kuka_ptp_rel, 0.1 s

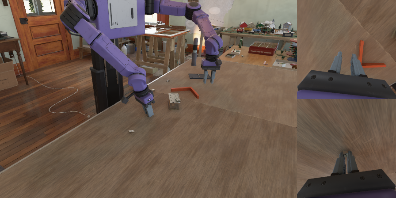R joints 90 31 44 82 -53 -36 -41, 521 -161 16, 5 30 -95, -99 14 0, 12. L joints 86 36 67 72 74 76 -31, 582 240 94, 0 -1 -100, -71 -71 1, 29. Torso joints 817. Base. Camera 1161 -746 524, -66 60 -45, 67 74 0

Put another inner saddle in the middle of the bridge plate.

R: PTP_REL {A1 1.18, A2 0.67, A3 -0.04, A4 1.12, A5 0.63, A6 -0.64, A7 0.61}
R: GRIP(0.0)
L: PTP_REL {A1 -0.19, A2 1.19, A3 1.08, A4 1.89, A5 0.83, A6 -0.86, A7 1.53}
